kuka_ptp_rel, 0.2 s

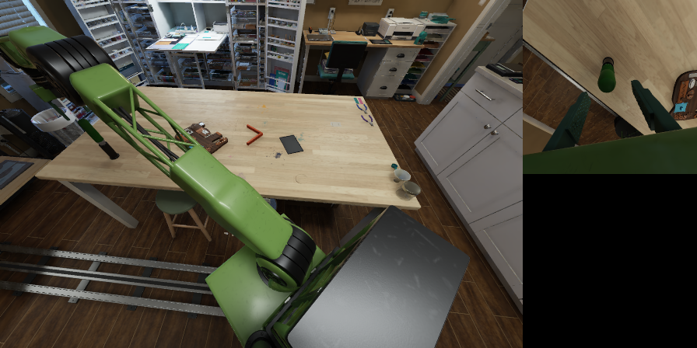R joints -18 55 45 0 80 4, 1063 315 266, 1 -1 -100, 24 -97 1, 70. Torso joints 555. Base. Camera -2 145 710, 48 -41 -78, -65 -76 0

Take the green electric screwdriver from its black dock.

PTP_REL {A1 -0.15, A2 0.00, A3 1.87, A4 0.13, A5 -2.08, A6 0.16}
GRIP(61.4)
